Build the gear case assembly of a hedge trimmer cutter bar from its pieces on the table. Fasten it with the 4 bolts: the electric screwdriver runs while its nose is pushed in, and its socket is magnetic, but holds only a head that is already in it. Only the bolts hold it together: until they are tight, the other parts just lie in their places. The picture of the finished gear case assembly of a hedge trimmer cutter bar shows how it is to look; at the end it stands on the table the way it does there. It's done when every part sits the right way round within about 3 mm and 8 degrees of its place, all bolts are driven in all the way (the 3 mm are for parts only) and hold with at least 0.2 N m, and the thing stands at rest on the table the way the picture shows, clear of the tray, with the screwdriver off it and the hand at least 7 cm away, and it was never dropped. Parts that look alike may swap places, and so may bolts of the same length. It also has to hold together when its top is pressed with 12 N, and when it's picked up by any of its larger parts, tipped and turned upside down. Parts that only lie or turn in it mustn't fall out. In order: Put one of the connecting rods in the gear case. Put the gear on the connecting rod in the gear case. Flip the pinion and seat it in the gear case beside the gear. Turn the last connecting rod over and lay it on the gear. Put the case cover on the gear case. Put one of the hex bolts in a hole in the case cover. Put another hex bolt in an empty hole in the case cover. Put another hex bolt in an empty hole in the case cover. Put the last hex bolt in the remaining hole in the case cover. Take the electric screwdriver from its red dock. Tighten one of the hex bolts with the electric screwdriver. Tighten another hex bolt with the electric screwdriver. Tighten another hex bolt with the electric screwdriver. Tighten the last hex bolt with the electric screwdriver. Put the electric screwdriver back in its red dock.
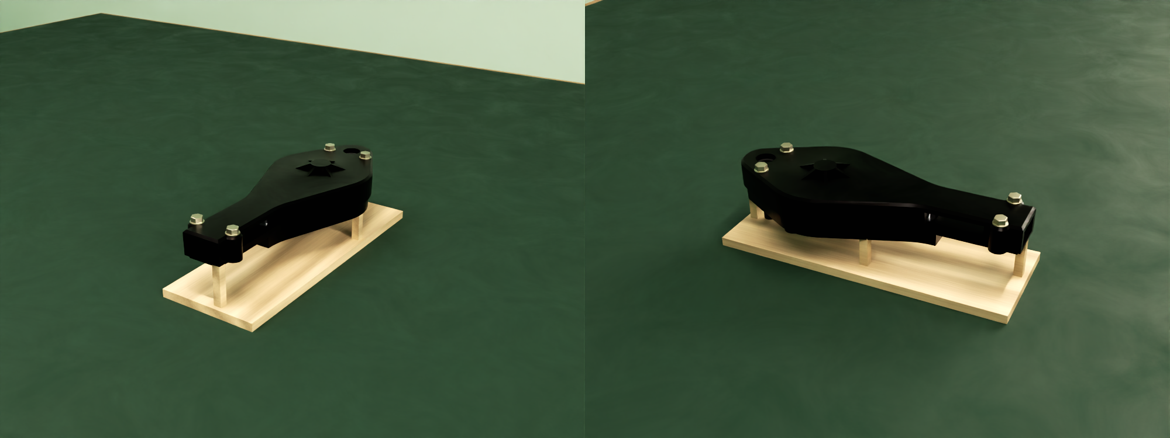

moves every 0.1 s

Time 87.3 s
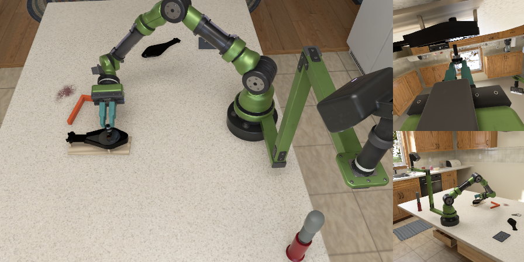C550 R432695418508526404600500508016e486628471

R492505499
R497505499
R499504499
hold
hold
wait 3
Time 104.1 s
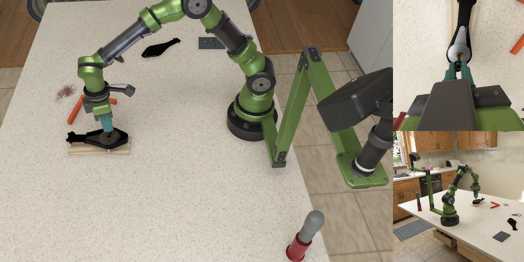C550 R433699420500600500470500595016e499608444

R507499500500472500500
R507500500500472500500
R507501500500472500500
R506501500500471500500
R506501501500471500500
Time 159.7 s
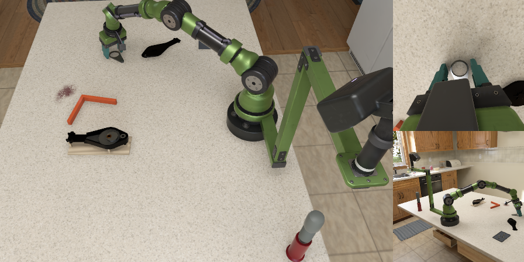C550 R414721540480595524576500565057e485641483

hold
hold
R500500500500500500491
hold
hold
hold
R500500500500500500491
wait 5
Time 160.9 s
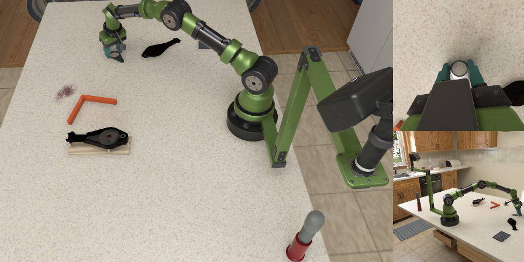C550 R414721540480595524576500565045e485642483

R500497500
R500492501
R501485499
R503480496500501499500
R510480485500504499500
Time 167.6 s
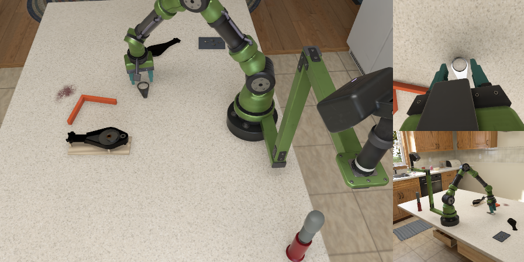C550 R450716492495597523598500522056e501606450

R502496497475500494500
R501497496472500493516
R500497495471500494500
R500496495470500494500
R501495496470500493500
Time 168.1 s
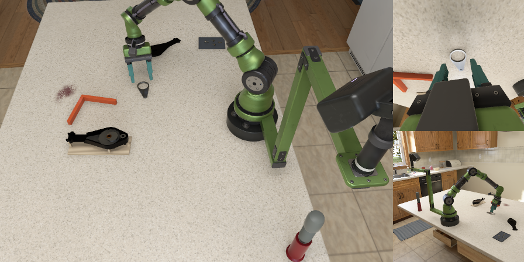C550 R450713490508594467598500522062e499613471

R502494496471500493500
R502493496473500494500
R502493497475500495500
R501495498481500496500
R500497498487500496500
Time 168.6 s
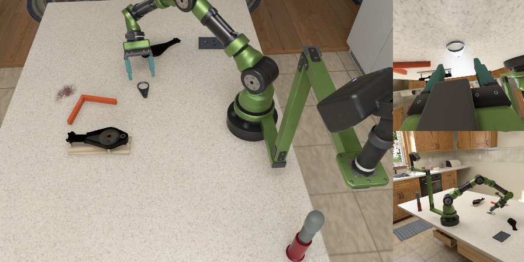C550 R451710488516571431597500522072e495629487

R500498499493500498500
R500499500497500499500
hold
hold
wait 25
R500501500500500500484
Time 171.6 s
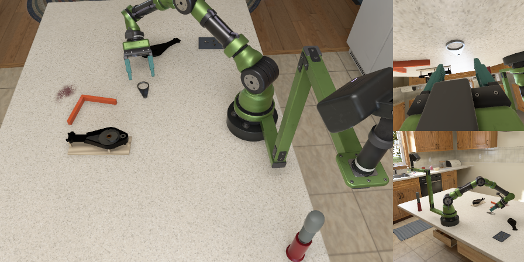C550 R451710488517567428597500522072e495632489

R501508499
R501516499
R501518499
R500516500
R500512501
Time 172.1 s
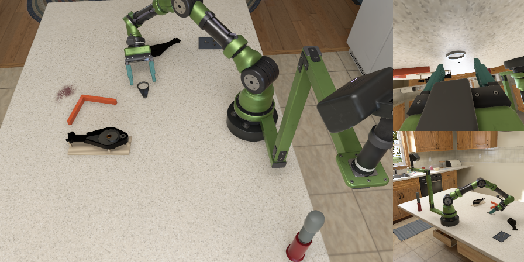C550 R451717488517567428597500522072e493636490

R499508501
R499505500
R499504500
R500503500
hold
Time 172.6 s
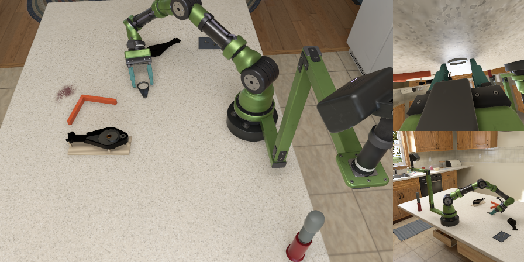C550 R451720488517567428597500522056e493638491

hold
hold
R500500500500500500491
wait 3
R500501500500500500491
hold
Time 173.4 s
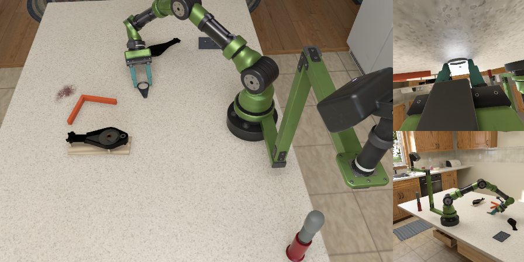C550 R451720488517567428597500522045e493638491

R500500499500500500491
hold
hold
R500500500
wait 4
R500497500
R500489500
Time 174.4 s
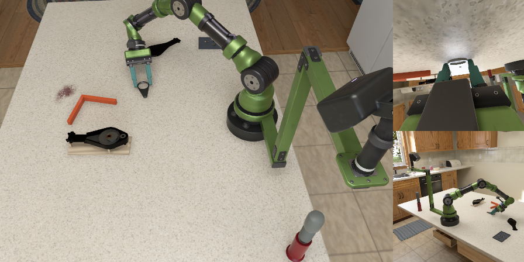C550 R451719488517567428597500522045e493637491

R500483500503500499500
R500481501508500499500
R500483500515500498500
R499484500522501496500
R499485500527501496500
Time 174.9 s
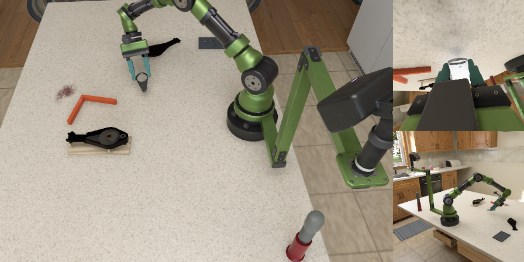C550 R450709488519583448597490520045e494625481

R500488500530501497500
R500490500531502497500
R501492501531503498500
R502493501530503499500
R502494501530502500500e508485464
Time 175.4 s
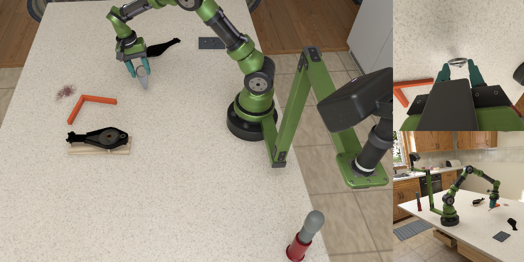C550 R451705488521598501597479506045e498610459

R501495502531502501500
R501497503531503502500
R501499502531503503500
R501500502531502504500
R501501503530502506500
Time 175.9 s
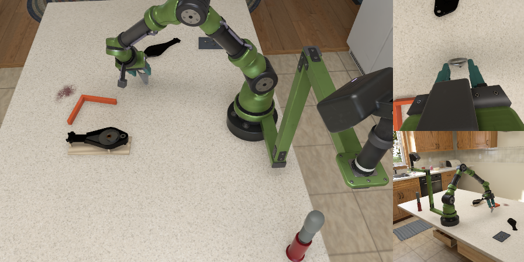C550 R452704490517582554598485491045e499608438

R501504503530501507500
R501505502527501506500
R501504501522501505500
R501505501516500504500e492519476
R501507500509500503500
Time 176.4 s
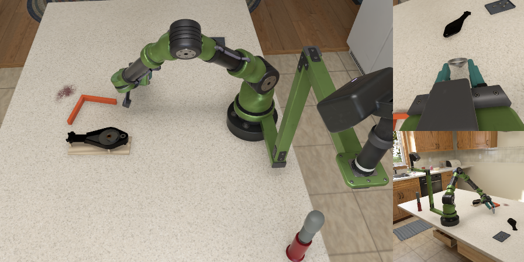C550 R452706491511555583599499487045e494619418

R501508498
R500507494501500500500
R499507491499500500500
R498506490497500500500
R498506490492500501500
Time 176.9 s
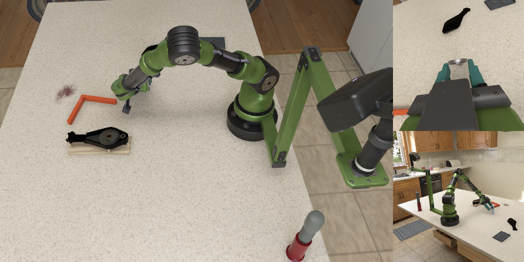C550 R451710487511556582599500487045e493621416

R498507490485500502500
R499509490479500503500
R499510490475500503500
R500511491474500503500
R500512492474500503500
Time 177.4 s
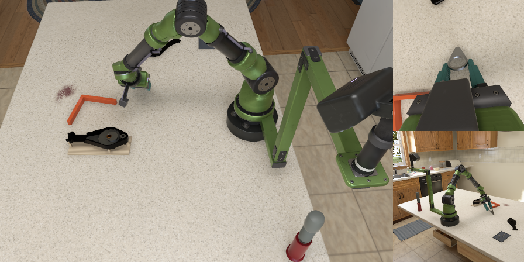C550 R451714481507584553599500487045e497611430

R499511491474500503500
R499510492474500503500
R499510493475500504500
R498511495477500504500
R498511497481500503500
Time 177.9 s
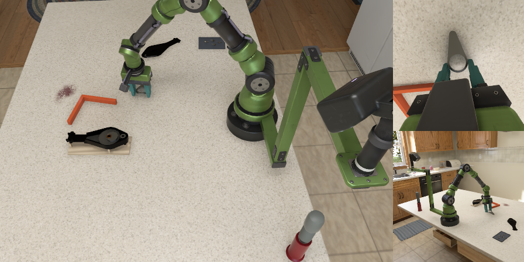C550 R450720477502599512599500487045e500607451

R499508499485500502500
R500505499490500501500
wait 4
R500500500500500500514
R500500500500500500511
hold
hold
hold
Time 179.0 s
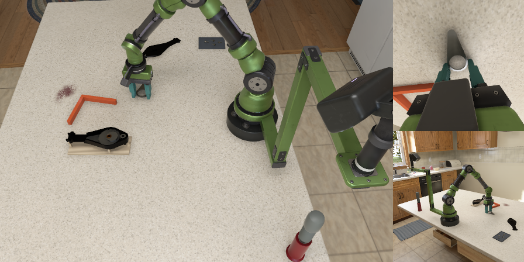C550 R450722477500600500599500487045e500608459

hold
hold
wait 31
R500499500
R500496500
R500491500
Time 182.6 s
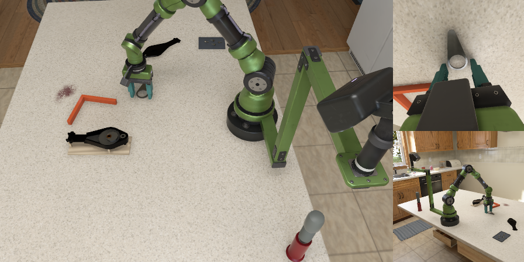C550 R450721477500600500599500487056e501608459

R501488501500497500500
R502488502500492500500
R502492504500485500500
R501496506500478500500
R502498508500474500500
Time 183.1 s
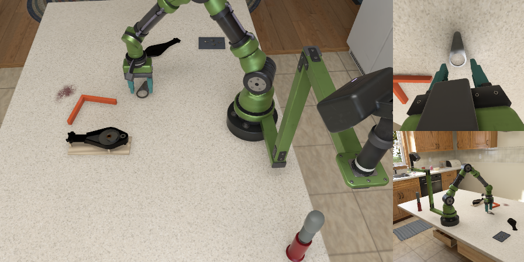C550 R451716479500600501600500509056e504605460

R503498508500472500509
R503499508500471500500
R503499508500470500500
R503498508500470500500
R502498507500471500500
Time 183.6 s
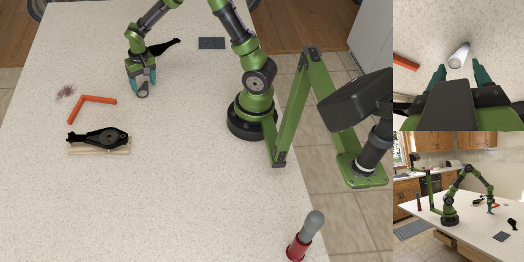C550 R452715483500600500580500559065e507605465

R501498507500471500500
R502498507500471500500e506500512
R503497508501471500500
R504498508501472499500
R503498507502475499500
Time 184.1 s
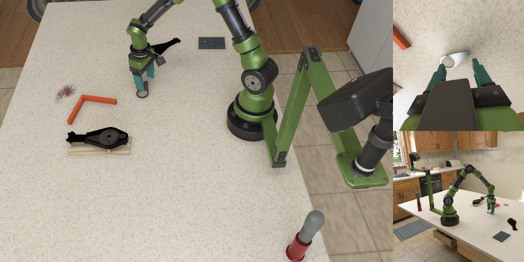C550 R454714487500600501538499593065e510605470

R502498506502479499500
R501499504502484500500
R501500504501490500500
hold
hold
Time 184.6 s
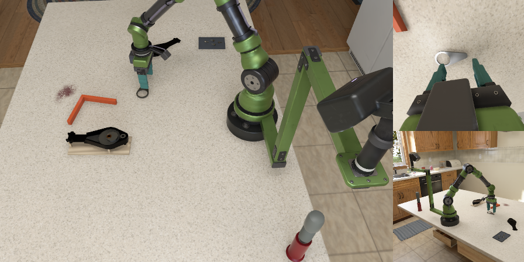C550 R455714489500600504513496599065e511605471

hold
hold
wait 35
R498504500
R495511500
R494515500
